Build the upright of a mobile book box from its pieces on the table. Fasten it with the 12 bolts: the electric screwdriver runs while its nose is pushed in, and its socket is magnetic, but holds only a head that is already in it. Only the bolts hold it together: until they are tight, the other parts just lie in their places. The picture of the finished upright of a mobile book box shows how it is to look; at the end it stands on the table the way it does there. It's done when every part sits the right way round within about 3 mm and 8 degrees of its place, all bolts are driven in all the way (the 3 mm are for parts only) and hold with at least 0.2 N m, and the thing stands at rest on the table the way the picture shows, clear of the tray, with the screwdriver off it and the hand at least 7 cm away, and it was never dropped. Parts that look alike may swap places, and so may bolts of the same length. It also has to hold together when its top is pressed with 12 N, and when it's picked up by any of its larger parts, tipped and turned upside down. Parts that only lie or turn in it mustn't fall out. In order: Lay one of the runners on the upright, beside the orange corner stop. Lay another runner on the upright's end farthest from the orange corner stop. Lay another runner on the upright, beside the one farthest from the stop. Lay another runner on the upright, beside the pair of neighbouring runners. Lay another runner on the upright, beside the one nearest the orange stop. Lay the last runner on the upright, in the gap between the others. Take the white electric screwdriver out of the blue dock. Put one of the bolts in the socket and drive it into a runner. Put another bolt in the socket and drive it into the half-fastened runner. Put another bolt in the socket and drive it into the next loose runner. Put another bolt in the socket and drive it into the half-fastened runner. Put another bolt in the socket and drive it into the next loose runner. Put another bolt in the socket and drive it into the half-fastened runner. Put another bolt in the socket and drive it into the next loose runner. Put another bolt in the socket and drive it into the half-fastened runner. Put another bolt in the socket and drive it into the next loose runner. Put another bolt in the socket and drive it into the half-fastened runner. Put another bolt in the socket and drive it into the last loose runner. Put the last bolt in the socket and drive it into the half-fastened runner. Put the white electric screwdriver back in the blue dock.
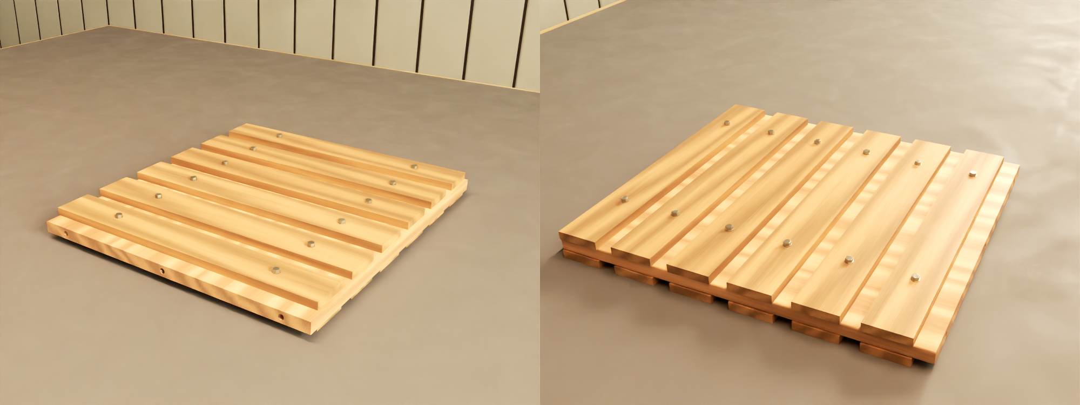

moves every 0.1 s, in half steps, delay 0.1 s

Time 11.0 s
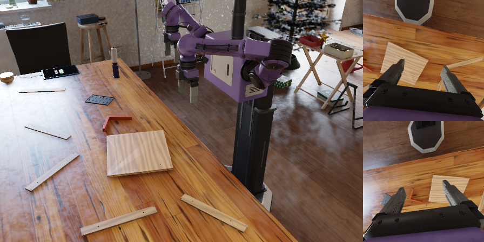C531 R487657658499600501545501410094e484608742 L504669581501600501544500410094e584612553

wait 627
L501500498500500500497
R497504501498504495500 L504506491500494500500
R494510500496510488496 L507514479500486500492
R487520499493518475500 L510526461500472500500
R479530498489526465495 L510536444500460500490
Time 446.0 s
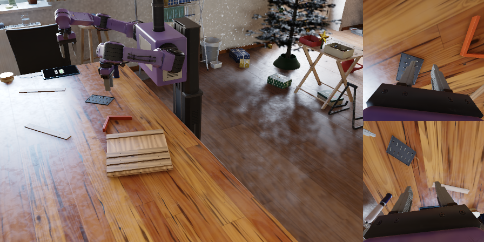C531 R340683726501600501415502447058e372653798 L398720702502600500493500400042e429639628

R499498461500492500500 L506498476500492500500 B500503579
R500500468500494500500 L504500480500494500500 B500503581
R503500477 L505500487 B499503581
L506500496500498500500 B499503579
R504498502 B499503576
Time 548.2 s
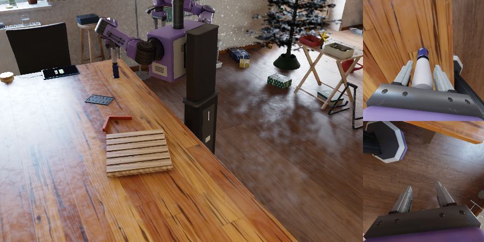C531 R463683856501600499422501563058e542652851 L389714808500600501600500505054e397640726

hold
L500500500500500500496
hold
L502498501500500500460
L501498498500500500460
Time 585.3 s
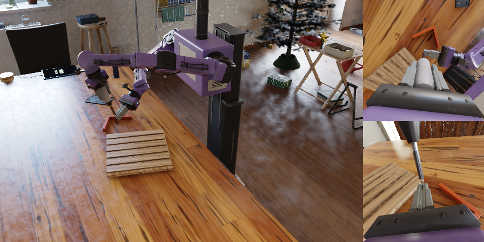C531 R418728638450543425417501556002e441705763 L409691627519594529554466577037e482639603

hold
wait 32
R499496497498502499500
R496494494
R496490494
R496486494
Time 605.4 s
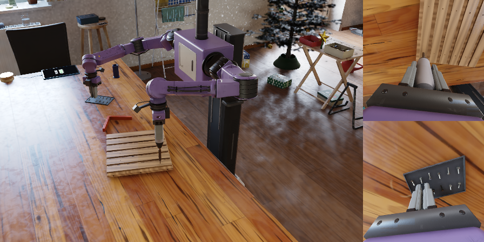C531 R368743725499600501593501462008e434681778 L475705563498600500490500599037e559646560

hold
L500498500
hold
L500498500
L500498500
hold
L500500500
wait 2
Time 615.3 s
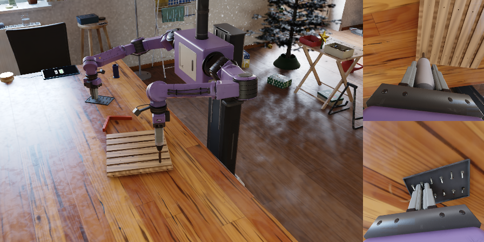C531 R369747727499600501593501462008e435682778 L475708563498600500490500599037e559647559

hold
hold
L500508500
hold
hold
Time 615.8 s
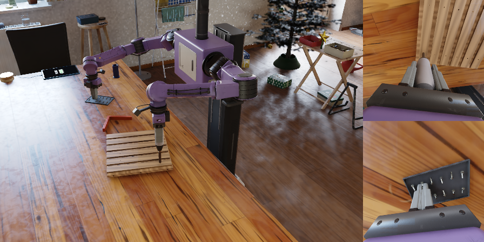C531 R369747727499600501593501462002e435682778 L475708563498600499490500599037e559647559

hold
hold
R498494499 L501508498
R498488499
R500484500
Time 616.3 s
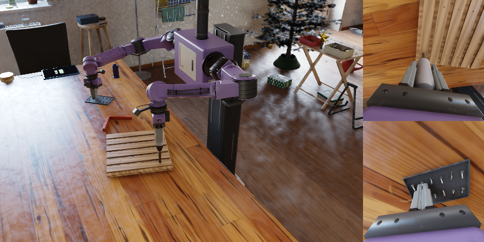C531 R369746727499600501593501462002e435682779 L475709563498600500490500599037e559647559

R500486500 L501508498
R500490500
hold
L500508500
R501500498
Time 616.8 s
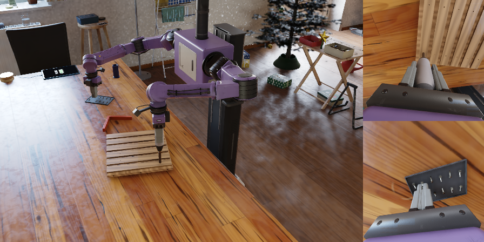C531 R369744727499600501593501462002e435681779 L475709563498600500490500599037e559647559

hold
hold
hold
L503508499
hold
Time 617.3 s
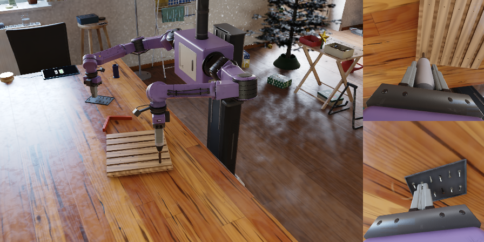C531 R369744727499600501593501462002e435681779 L475709563498600499490500599037e559647559

L502508501
hold
L500510500
hold
hold
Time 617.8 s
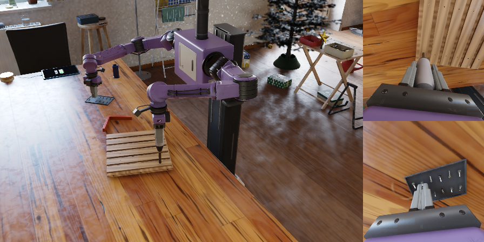C531 R369744727499600501593501462002e435681779 L475709563498600499490501599037e559647559

hold
L502508501
hold
L501508498
hold
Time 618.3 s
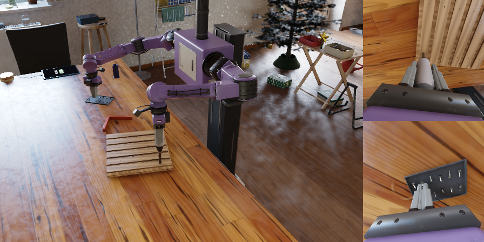C531 R369744727499600501593501462002e435681779 L475709563498600499489501599037e559648559

hold
hold
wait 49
R501488498 L503496499
R502472496499498502500 L503480499
R507458483498484506500 L492458508501502498500
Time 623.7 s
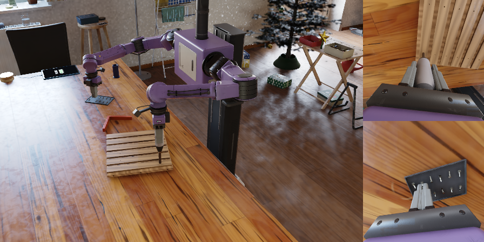C531 R369742727499600500593501463002e435680779 L475708563498600500490500599037e559647559

R514454467495468511500 L481438520503506499500
R523466449490452518500 L456434542505514498500
R531484437489440521500 L434450566510520498500
R536498428487432525500 L417470580512526496500
R539502423487428525500 L410482586514528497500
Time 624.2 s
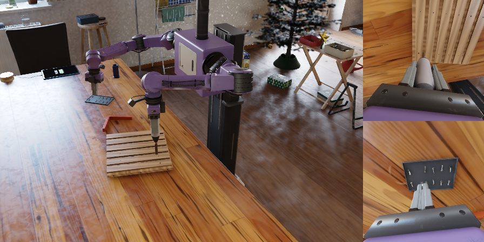C531 R373736717488599494599511492002e437678783 L467698570500600504498496600037e547637561

R541502422487428525500 L409486590514528497500
R543500423488430528500e512512512 L410486592513528499500
R543500423490430530500 L410488592513528499500
R545500423491430533500 L411490593514528497500
R544498425494432534500 L410490592514528497500
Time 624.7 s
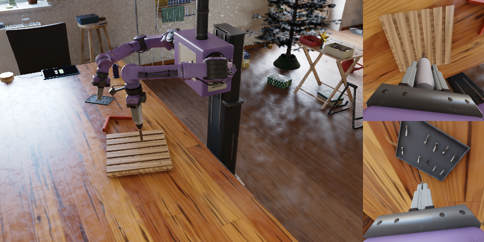C531 R383736698475593474582535546002e439680785 L446696591506599514521485597037e523631567

R546496426495434537500 L408488592514528497500
R546496426498434540500 L408488592513528499500
R548498427499436543500 L411490593515528500500
R546496426500438546500e501520492 L412488591515528500500
R544496425500440546500 L415486586514526497500
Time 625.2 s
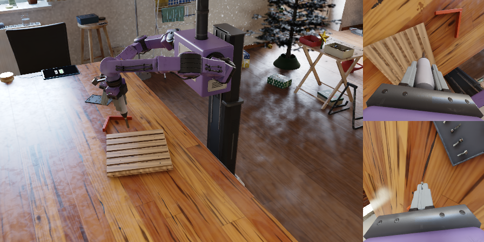C531 R393736682464584458537554576002e439683784 L426694611512597523540474588037e500632581

R543496423502440548500 L418486578512524496500
R544496421504442552500 L425488571512522498500
R544496421506444554500 L441490558509518499500
R543496423507446555500 L459490541506514500500
R545494423508450558500 L477492523
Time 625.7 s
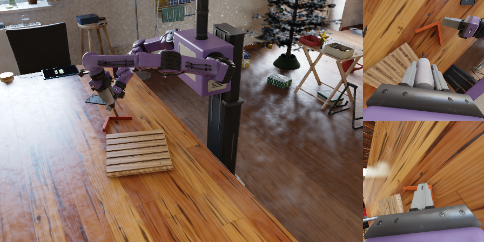C531 R402735667457571445485554582002e437688779 L411692625518594528552467579037e484638600

R546492422510452558500e491534455
R547492422511454561500
R546494426511456561500 L500498500
R544496432511458561500
R540494436510460558500
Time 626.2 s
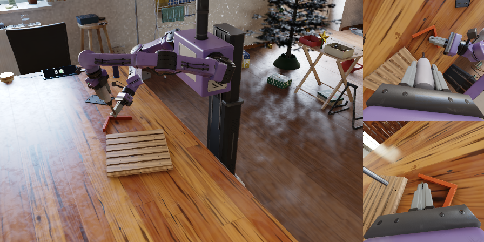C531 R411734650450555433437529572002e435694769 L409691627518594528554466577037e482639602

R534488445510466550500 L502498501
R524482452507474540500
R514474467504482526500
R505470478501490513500
R499474491
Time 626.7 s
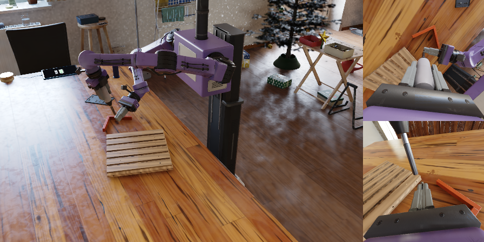C531 R417730639449543425417501556002e433695762 L409691627518594528554466577037e482638602

hold
R500494500
hold
hold
hold
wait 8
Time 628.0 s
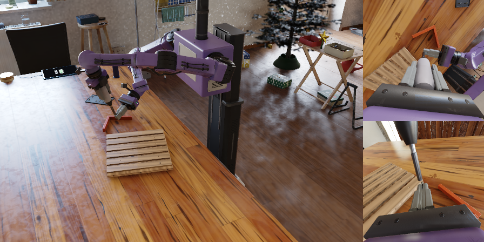C531 R417728638450543425417501556002e432694762 L409691627518594528554466577037e482638602

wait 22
R501496498
R500492496499500502500
R498488495
R498486495
R498486495
R498484495
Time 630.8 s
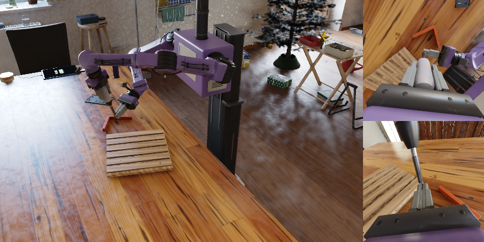C531 R416726637449543425417501556002e432694761 L409691627518594528554466577037e482638602

R499482493
R499480493
R499480493
R500482494
hold
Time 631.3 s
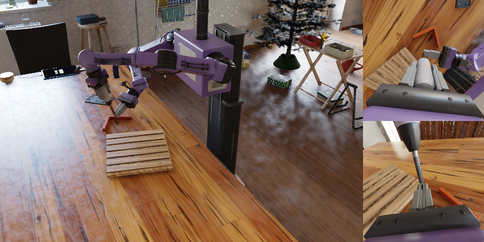C531 R416725637450544425417501556002e431692760 L409690627518594529554467577037e482638602

R500488496
R500492496
R498494495
R497494497
R496492498
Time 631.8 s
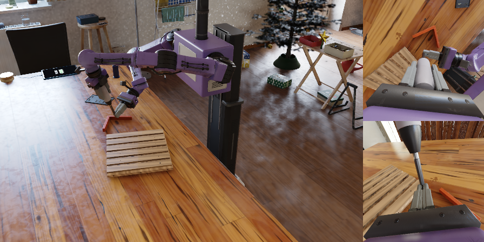C531 R416724636449543425417501556003e431693760 L409690627518594528554467577037e482638602

R497494501 L503504503503502499500
R500498500e507510503 L503504503
R500504500
R500506500
R500504500
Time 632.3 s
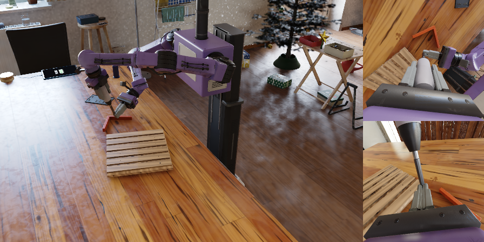C531 R416725636449543425417500556001e432694760 L409691627518594528555467577037e482638602

hold
hold
hold
hold
hold
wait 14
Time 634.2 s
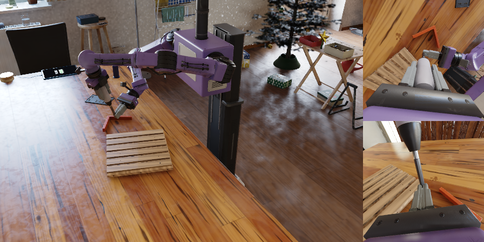C531 R416726636449542425417500556001e432694760 L409691627518594528555467577037e482638602

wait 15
R498500499499500502514
R498500499499500502508
hold
hold
hold
R501500503 L502498501
hold
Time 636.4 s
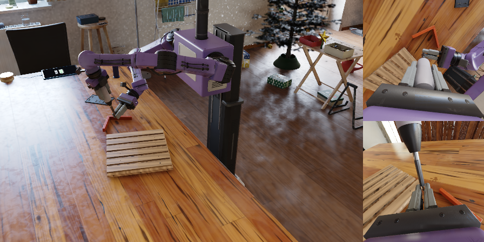C531 R416726636449542425417500556010e432694760 L409691627518594529554466577037e482639602

R507496509 L500490494
R513492521503500499500 L499478487498498499500
R508492544508498497500 L505474463496492500500
R496496566516494494500 L514480441490486502500
R475504587526490489500 L526492416488478504500
R459510600537486485500 L535502400488472504500
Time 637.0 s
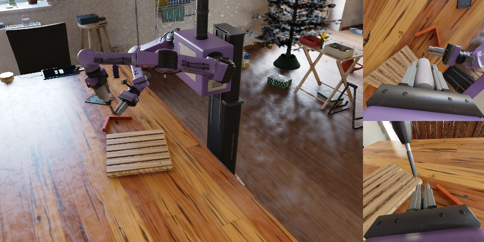C531 R416725647453549427416498554009e432688770 L411688618515595526549470582037e486636597

R448516608542484483500 L540510389486468503500
R443518615544484482500e517424568 L541514385486466503500
R443518615545484480500 L541514385484468502500
R442516612545484480500 L545510387483468504500
R443514611545484480500 L544510388483468504500
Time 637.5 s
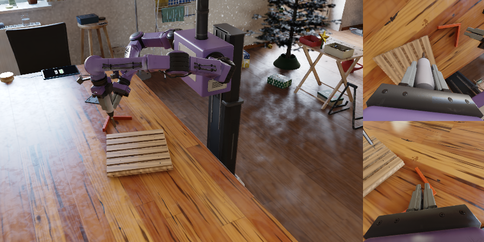C531 R405729669467574441410494543009e435671784 L419691596508598519530479593037e499633582

R442516612544484482500 L542508390485466505500
R443516615544484482500 L540510389486466503500
R442516619545484480500 L541512387484468502500
R441514621545484480500 L542514390484468502500
R442514619545484480500e493490491 L542514394486470503500
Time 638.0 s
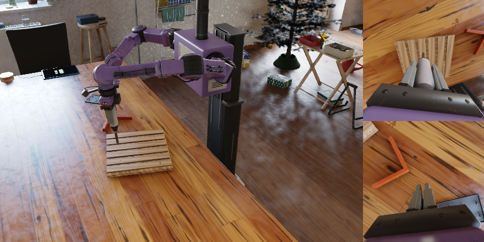C531 R393732694484593466405495531009e437665787 L428694572502600508506492599037e511633572

R445514616544484482500 L534514412488476504500
R449516611542484483500 L526520433490482502500
R456524594534488486500 L516526461494488500500
R466534572526490489500 L508530480
R477540545518494494500 L503522493
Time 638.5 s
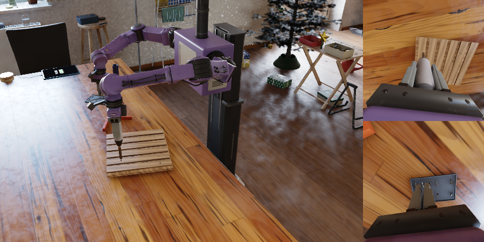C531 R382736717499600493402500519009e434664783 L434699555500600501490499600037e516634568

R488542523 L503512499
R495530511504500500500 L502502501499500502500
R500516504
hold
hold
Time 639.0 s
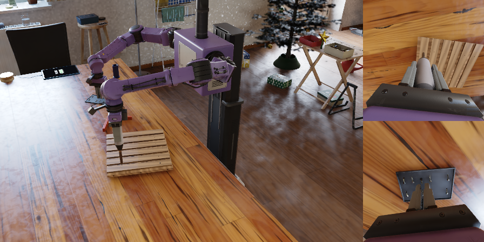C531 R379743722501600499402501518009e433665782 L434702555499600500490500599037e516635568

hold
hold
hold
hold
hold
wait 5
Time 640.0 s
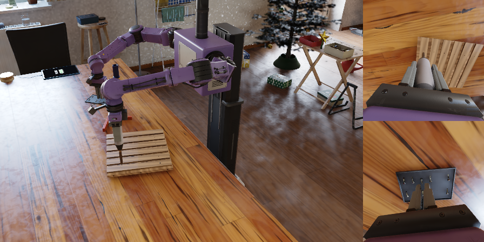C531 R379743722501600499402501518009e433665782 L434702555499600500490500599037e516635568

hold
hold
hold
hold
hold
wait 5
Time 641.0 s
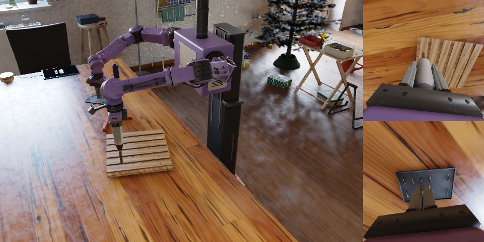C531 R379743722501600499402501518009e433665782 L434702555499600500490500599037e516635568

hold
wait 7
L497500501
L496504500
L494508500
L494510500
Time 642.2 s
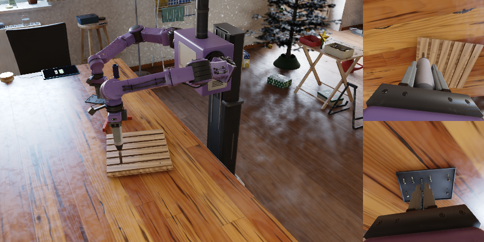C531 R379743722501600499402501518009e433665782 L433703555499600500490500599037e515636568

L496510500
L499508502
L502506501
L502504501
L503502499
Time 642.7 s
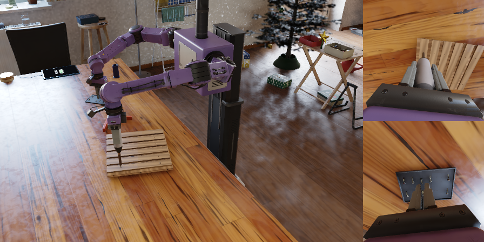C531 R379743722501600499402501518009e433665782 L433705555499600500490500599037e515637568

hold
hold
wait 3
L501498503
L501502503
L501504503
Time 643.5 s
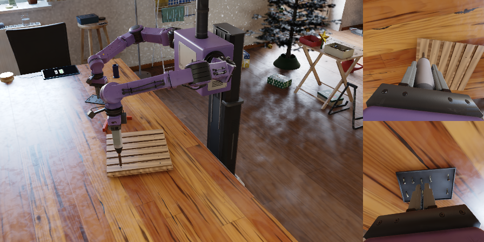C531 R379743722501600499402501518009e433665782 L433706555499600500490500599037e515637568

L502508501
L500508500
L500510500
hold
hold
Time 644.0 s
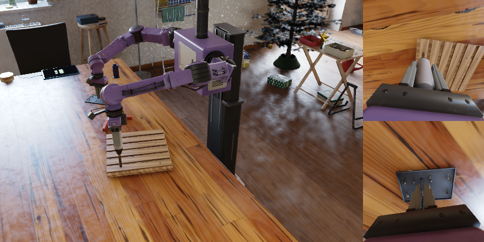C531 R380743722501600499402501518009e433665782 L433707555499600500490500599037e514638568

L500498500
hold
hold
hold
hold
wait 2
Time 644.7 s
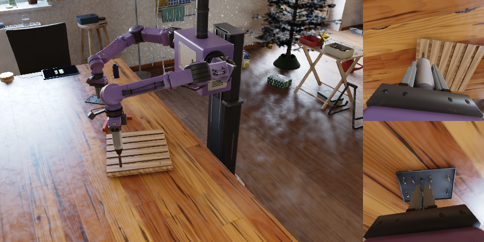C531 R379743722501600499402501518009e433665782 L433707555499600500490500599037e514637568

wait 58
R502506496500502500500 L502502501
R502512494500504500500 L502506501
R505516493500506500500 L502510501
R504514495 L500512500501500498500
R502512496 L498512499
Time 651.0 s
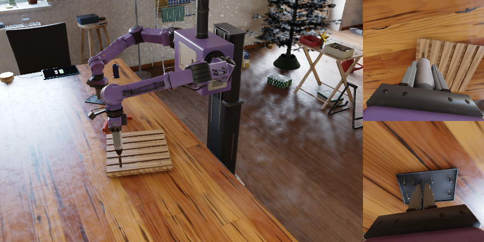C531 R380745721501600499402501520009e433666781 L433708555499600500490500599037e515638568

R501510498
R500510500 L500510500
R500510500
hold
hold
